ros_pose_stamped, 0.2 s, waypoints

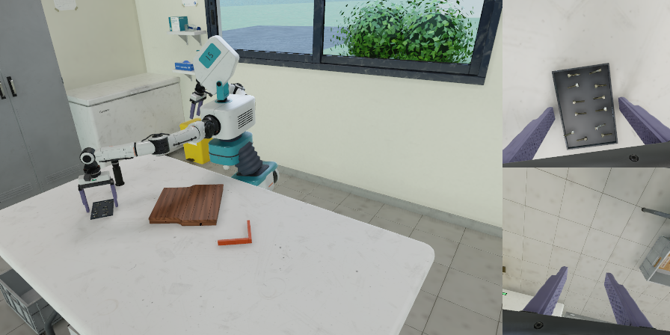R 459 -221 143, 34 0 -94, 0 100 0, 66. L 291 757 16, 0 0 -100, 70 72 0, 114. Base. Camera -1022 1663 875, 44 -78 -44, -88 -47 -4
right_pose: {position: {x: 0.4589, y: -0.2213, z: 0.1430}, orientation: {x: -0.001, y: 0.985, z: 0.001, w: 0.174}}
right_gripper: {position: 0.0664}
left_pose: {position: {x: 0.2913, y: 0.7570, z: 0.0156}, orientation: {x: -0.375, y: -0.927, z: 0.001, w: 0.002}}
left_gripper: {position: 0.1144}
base: {forward: 0.0000, left: 0.0000, turn_left: 0.000}

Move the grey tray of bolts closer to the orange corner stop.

right_pose: {position: {x: 0.4591, y: -0.2210, z: 0.1428}, orientation: {x: -0.003, y: 0.985, z: 0.001, w: 0.174}}
left_pose: {position: {x: 0.2922, y: 0.7574, z: 0.0139}, orientation: {x: -0.380, y: -0.925, z: 0.002, w: -0.003}}
base: {forward: 0.0000, left: -0.0001, turn_left: 0.000}
